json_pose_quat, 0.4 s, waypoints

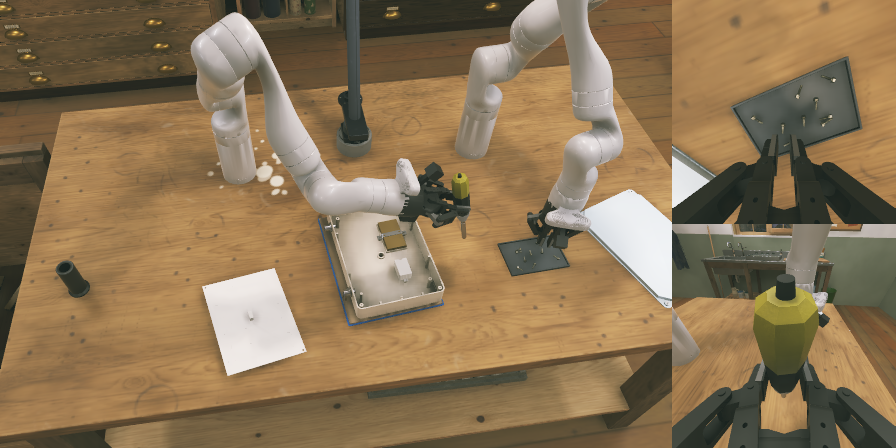R 421 149 212, -6 94 -34, 100 8 2, 34. L 435 397 55, -3 1 -100, -35 -94 0, 13. Camera 1148 -214 1131, -61 8 -79, 14 99 0
{"right": {"position": [0.421, 0.149, 0.212], "rotation": [0.414, -0.554, -0.605, -0.395], "gripper": 0.034}, "left": {"position": [0.435, 0.397, 0.055], "rotation": [0.005, -0.984, 0.176, 0.014], "gripper": 0.013}}

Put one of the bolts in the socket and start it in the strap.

{"right": {"rotation": [0.414, -0.554, -0.604, -0.396], "gripper": 0.024}, "left": {"position": [0.435, 0.397, 0.051], "rotation": [0.004, -0.984, 0.177, 0.017]}}
